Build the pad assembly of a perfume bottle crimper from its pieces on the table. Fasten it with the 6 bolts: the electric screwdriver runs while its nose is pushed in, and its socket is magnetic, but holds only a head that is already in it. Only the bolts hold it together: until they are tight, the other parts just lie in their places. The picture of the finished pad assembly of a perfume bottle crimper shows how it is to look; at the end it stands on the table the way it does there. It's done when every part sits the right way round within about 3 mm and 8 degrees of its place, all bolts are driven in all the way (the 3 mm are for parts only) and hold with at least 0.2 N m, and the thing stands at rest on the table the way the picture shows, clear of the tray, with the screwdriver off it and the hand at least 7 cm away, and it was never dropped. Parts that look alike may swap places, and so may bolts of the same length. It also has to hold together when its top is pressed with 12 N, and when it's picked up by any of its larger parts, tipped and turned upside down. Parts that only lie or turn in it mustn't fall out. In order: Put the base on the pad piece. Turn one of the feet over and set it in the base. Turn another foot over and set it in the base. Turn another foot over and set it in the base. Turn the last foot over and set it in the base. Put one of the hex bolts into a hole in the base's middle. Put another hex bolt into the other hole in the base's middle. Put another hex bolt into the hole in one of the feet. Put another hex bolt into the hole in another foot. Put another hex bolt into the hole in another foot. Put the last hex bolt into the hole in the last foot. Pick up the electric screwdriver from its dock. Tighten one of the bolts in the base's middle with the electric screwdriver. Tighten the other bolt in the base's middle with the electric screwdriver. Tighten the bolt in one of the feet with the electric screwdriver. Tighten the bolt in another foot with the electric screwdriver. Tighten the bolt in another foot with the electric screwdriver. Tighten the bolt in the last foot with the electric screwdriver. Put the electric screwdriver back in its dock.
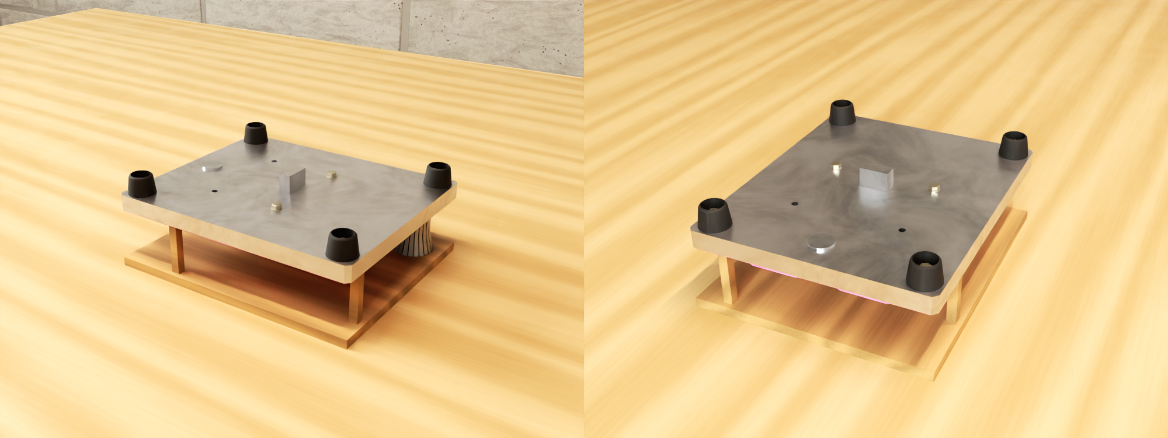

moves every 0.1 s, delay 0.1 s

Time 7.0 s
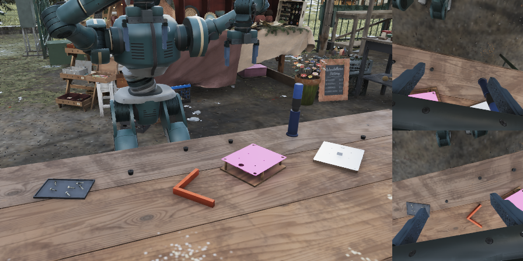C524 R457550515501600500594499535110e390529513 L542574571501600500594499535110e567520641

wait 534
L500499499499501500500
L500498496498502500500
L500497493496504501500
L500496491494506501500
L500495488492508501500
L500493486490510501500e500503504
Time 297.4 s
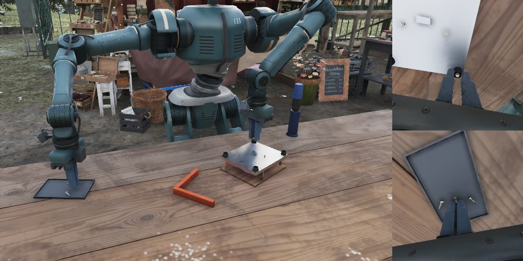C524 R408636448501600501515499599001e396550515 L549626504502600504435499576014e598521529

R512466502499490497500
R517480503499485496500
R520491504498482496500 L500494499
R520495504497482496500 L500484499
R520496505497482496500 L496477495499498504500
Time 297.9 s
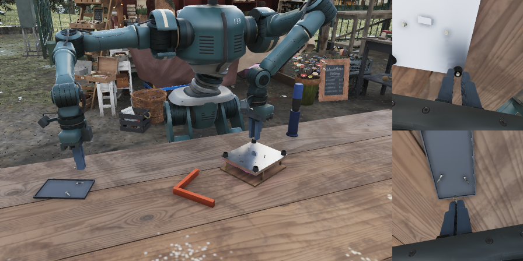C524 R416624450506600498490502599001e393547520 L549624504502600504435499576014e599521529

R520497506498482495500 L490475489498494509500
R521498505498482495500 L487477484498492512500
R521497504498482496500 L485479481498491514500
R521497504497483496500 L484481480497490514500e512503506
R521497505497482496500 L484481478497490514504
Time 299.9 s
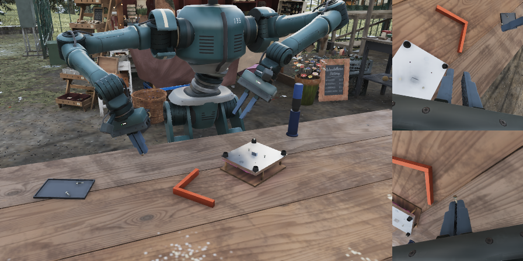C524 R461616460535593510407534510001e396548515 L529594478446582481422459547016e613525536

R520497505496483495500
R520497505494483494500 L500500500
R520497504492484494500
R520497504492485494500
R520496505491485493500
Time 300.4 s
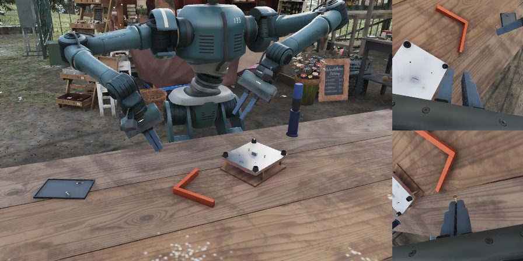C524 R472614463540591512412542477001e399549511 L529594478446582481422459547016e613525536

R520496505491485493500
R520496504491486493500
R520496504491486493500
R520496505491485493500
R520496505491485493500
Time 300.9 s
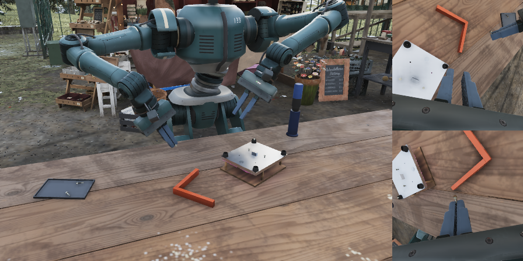C524 R483612465549587509429546447001e400550510 L529594478446582481422459547016e613525536

R520496505491485494500
R520496504491486494500e505499493
R520495504491485493500 Le499498501
R520494504491485493500
R519495505491485493500
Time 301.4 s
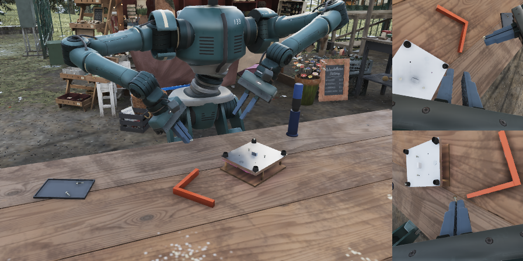C524 R494609468556582510453541422001e402550507 L529594478446582481422459547016e613525536

R519497506491486493500
R519496505491486494500
R519495504491485494500
R520495504491485493500
R520496505491486493500
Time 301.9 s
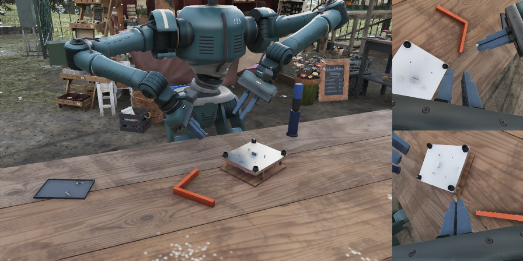C524 R504607470563577513482530406001e406552503 L529594478446582481422459547016e613524536

R520496506491486493500
R519496507492485494500
R520497506491485494500
R519497505491486493500
R518497505492486493500
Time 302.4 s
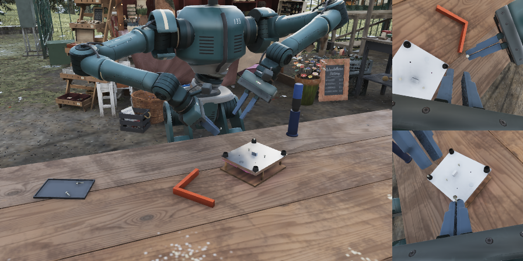C524 R515605474568571518512514402001e411555498 L529594478446582481422459547016e613524536

R517497505492487494500
R515497504493489495500
R511498503495492496500
R508498502497494498500
R504499501498496499500
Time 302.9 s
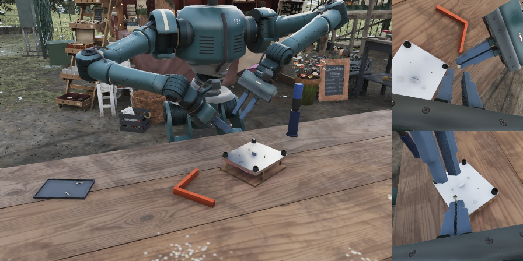C524 R523604476570567524532500405001e417558495 L529594478446582481422459547016e613524536

R502499500
hold
R500500500
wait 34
L499501500
L496506498499500501500
L494510497499500502500
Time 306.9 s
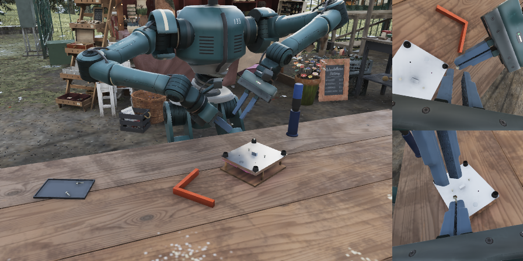C524 R524604476570567525535499406001e418559494 L529594478446582481422459547016e612525535

L493511497499500503500
L494510497
L495509497
L496506498
L497503499
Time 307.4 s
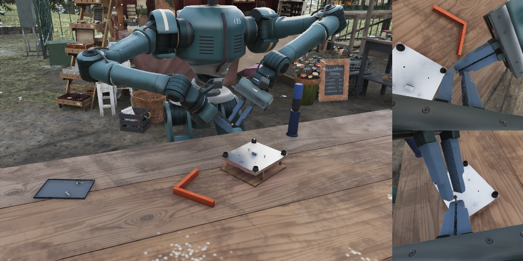C524 R524604476570567525535499406001e418559494 L526599476443580480423457547016e611528533

L499501500
hold
L500500500500500500484
L500500500
hold
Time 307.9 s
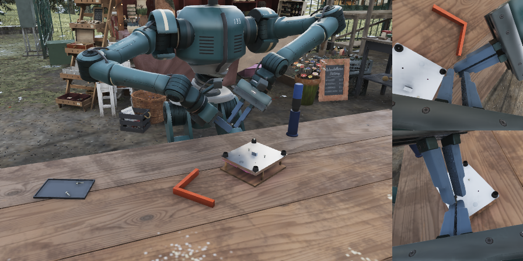C524 R524604476570567525535499406001e418559494 L525600476443580480423457547010e610529533

hold
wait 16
R500500500500500500514
hold
hold
hold
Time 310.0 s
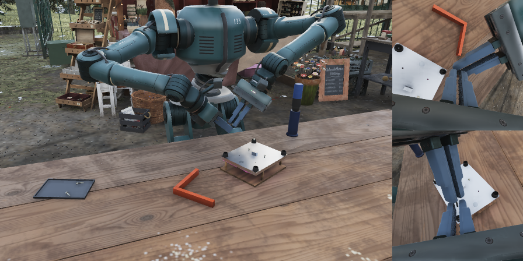C524 R524604476570567525535499406012e418559494 L525600476443580480423457547006e610529533

hold
R495502498 L503496501
R486506494500501500500 L507490503500501498500
R474509491500504503500 L506493503501504494500
R463510488501508506500 L501505503502507489500
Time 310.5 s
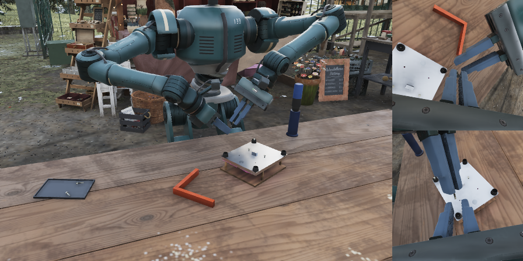C524 R521605475570567525534499406015e416559495 L527598476444580480423458548006e611527534

R455511486502511509500 L496514502502509486500
R451511486503512510500 L494517500502510484500
R450509486502513511500 L494517500503510484500
R449509485502514512500 L495516501503510484500
R449508485502514511500 L495515501502510484500
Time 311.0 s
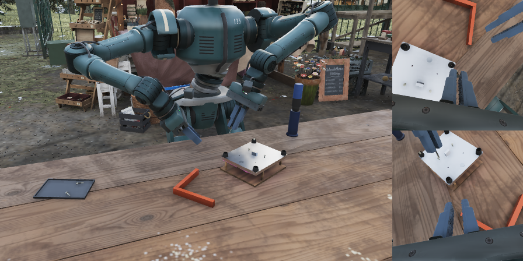C524 R497610468562577514514506401015e404554505 L525604477464593491423475559006e599525528

R450508486502513511500 L496515501502510484500
R450509486502513511500 L496515501502510485500
R449509486503514512500 L495514500502509486500
R448509486503514512500 L495515500502508488500
R449509487502513511500 L496518500501506490500
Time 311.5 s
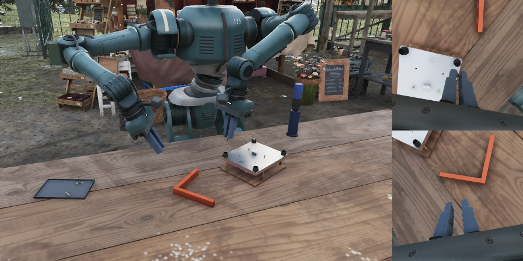C524 R469615460547588503487511401015e397550515 L522613478491600499431494572006e581527522

R449509486502513511500 L498518500500504494500e487514496
R450508486502513511500e496495505 L499514500
R450508486502514512500 L500509500e502511498
R449507487502514512500 L500504500
R450508488502513511500
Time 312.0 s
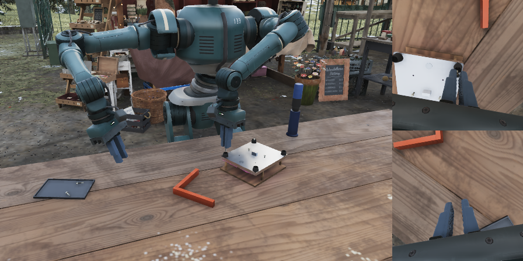C524 R441619453527596498460509409015e394548519 L521620478500600501435500576006e575533520

R450507487502513511500
R451509487502513511500
R453511487502513511500
R459515490502511510500
R468518492501509507500
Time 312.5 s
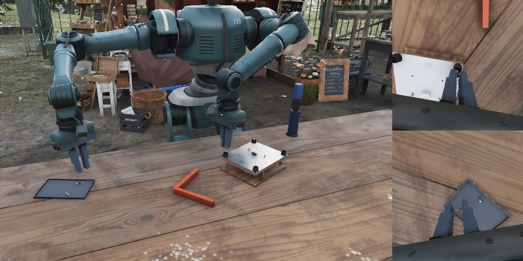C524 R414624446507600498437503422015e394549518 L521621478500600500435500576006e575533520

R479521495501506505500
R488525497
R495523498500501501500e506504492
R499518499
R500510499499500501500
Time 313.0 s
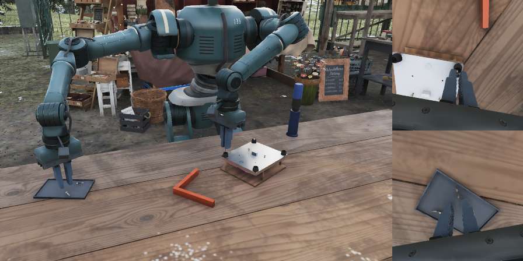C524 R404636444499600500430500429015e398552513 L521621478500600501435500576006e575533520

R500505500
hold
hold
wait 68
L500501500
L501505500501500501500
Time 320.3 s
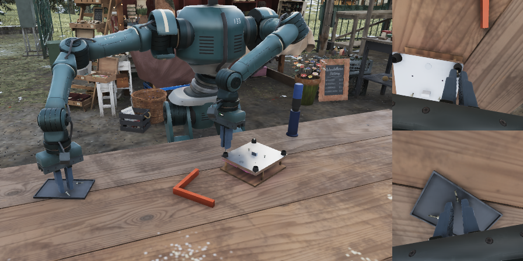C524 R404639443498600499430498429015e399553512 L521621478500600501435500576006e575533520

L501507500501500502500
L500506500
L500504500
hold
hold
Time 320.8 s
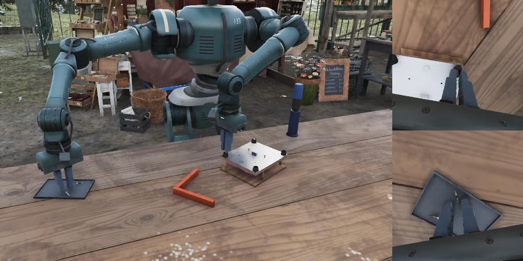C524 R404639443498600499430498429015e399553512 L521623478498600502435498576006e576535520

hold
L500500501
L500501501
hold
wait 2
L500501500
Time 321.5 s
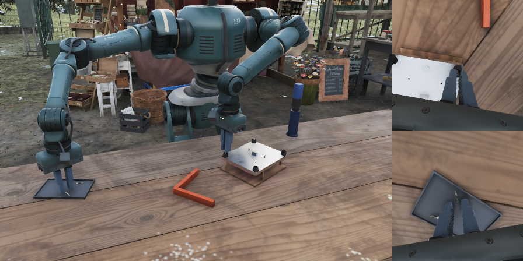C524 R404639443498600499430498429015e399553512 L521624478498600501435498576006e576535520

hold
L500502500
hold
hold
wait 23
L500502500
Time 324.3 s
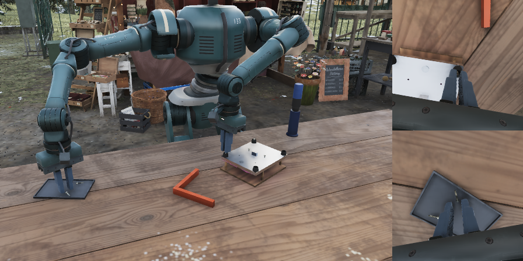C524 R404639443498600499430498429015e399553512 L521624478498600501435498576006e576536520

L500503500
L500504500
L500503500
hold
hold
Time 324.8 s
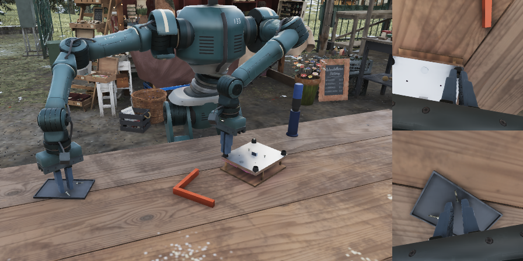C524 R404639443498600499430498429015e399553512 L522626478498600501435498576006e576537520

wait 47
R500503499
R500505499
R500506500
R500505500
hold
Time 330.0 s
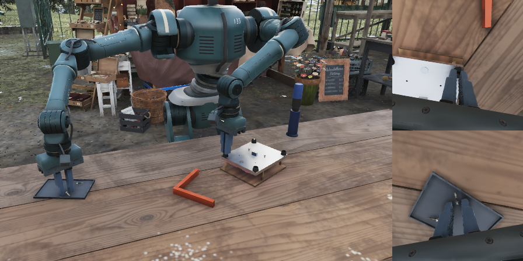C524 R404641443498600499430498429015e399554512 L521626478498600501435498576006e576537520

hold
R500501500500500499491
hold
hold
R500501500
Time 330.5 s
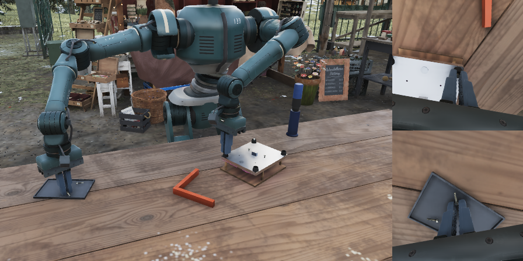C524 R404641443499600499430499429006e399554511 L522626478498600501435498576006e576537520

hold
R501501503500500501497
R501501507
R501501509
R501500509501500500506
hold
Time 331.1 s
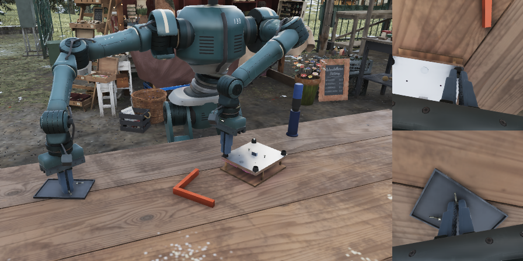C524 R404641445498600499430498429006e398553513 L521626478498600501435498576006e576537520

hold
hold
hold
R503499497
R506498495
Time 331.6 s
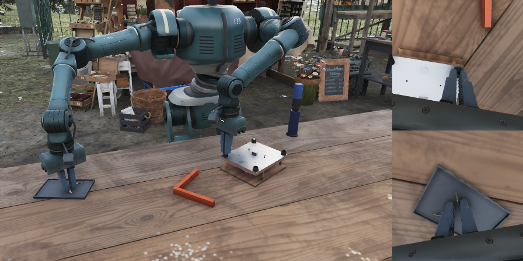C524 R404641447498600500430499429012e397553514 L521626478498600501435498576006e576537520

R507497493
R507497493
R507498494
R506498495
R503498496
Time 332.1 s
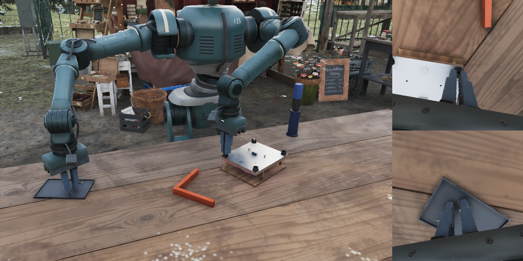C524 R408640443498600500430499429012e399554511 L521626478498600501435498576006e576537520

hold
hold
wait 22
R500500500500502500500
R500501499500504500500
R499501499500504500500
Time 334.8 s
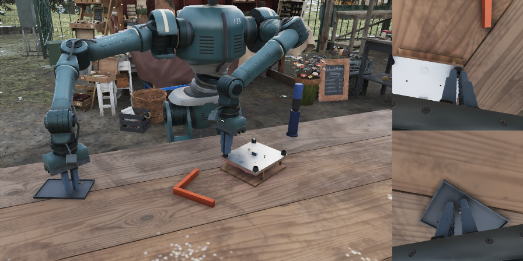C524 R408639442498600500429499430012e400554511 L521626478498600501435498576006e576537520

R499501499500503500500
R500502499500503500500
R500503500
R500504500
R500504500
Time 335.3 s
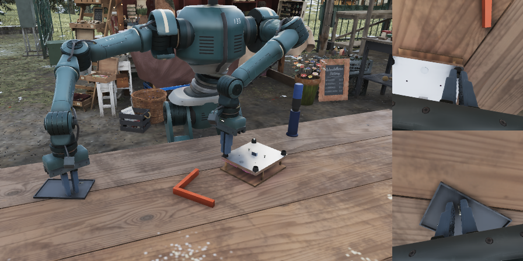C524 R408641442498600500425499434012e400554510 L521626478498600501435498576006e576537520

R500502500
R500501500499500500488
hold
hold
hold
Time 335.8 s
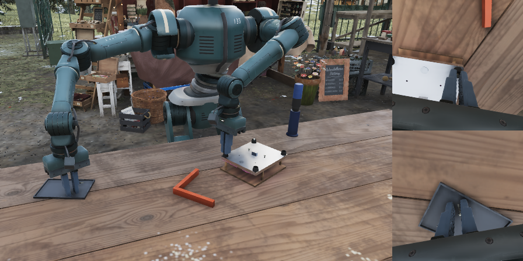C524 R408641442499600499425498434012e400554510 L521626478498600501435498576006e576537520

hold
hold
hold
hold
hold
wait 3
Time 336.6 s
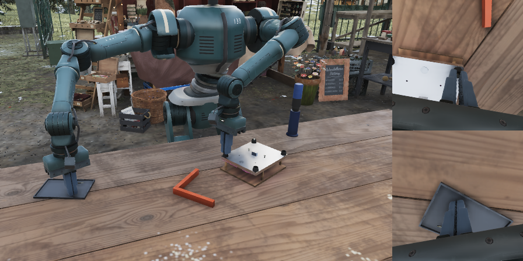C524 R408641442499600499425498434001e400554510 L521626478498600501435498576006e576537520

R499501500
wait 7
R499498500 L500500500500500500514
R499489500 L500500500500500500508
R501478500501501499500
R506466501502504499500 L500500500
R513462504502507498500
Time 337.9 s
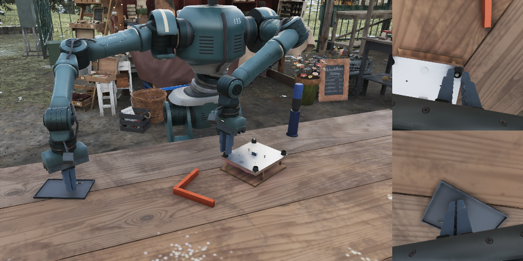C524 R408636442499600500425499434001e399553511 L521626478498600501435498576014e576537520

R523470507504511496500
R531482510506515495500 L500497500
R536490511506516495500 L500489500
R535493512506516495500 L501481500500499502500
R536494511506516495500 L502476500499495506500
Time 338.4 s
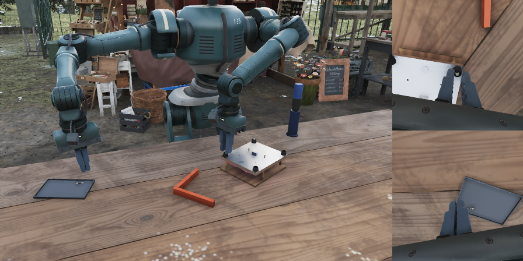C524 R421623446506600506412509452001e398550513 L521624478498600501435498576014e576535520

R536494511506516495500 L504476500498492510500
R536495511506517495500 L506478500498491513500
R535495511506517495500 L506479500498491514500
R535494511506516494500 L506480500498490514500
R535494510505516494500e502497497 L506481500498490514504
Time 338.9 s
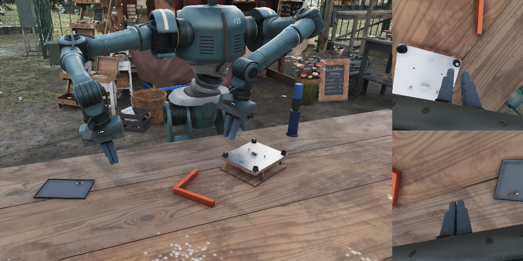C524 R443619453520597514403522486001e399550511 L524610478477597496426485566014e594528525

R535494509505516495500 L507481500498490514500
R536494509506516495500 L506480500498491514497
R535494511507516495500 L506482500499491513500
R534494511507516495500 L506483499499491512500
R535494511508516496500 L505484499499493510500
